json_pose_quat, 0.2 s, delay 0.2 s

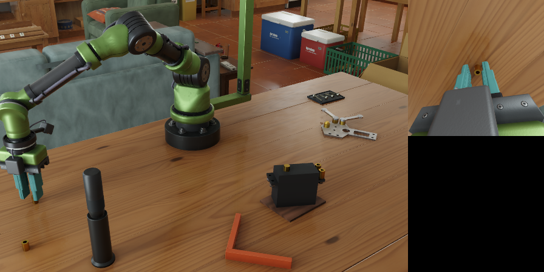R 88 -505 36, 0 0 -100, -71 -71 0, 24. Camera 1062 -653 647, -74 49 -46, 55 84 0
{"arm": {"position": [0.088, -0.505, 0.036], "rotation": [0.000, 0.924, -0.382, -0.002], "gripper": 0.024}}

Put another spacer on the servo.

{"arm": {"position": [0.087, -0.505, 0.025], "rotation": [0.000, 0.924, -0.383, -0.001]}}
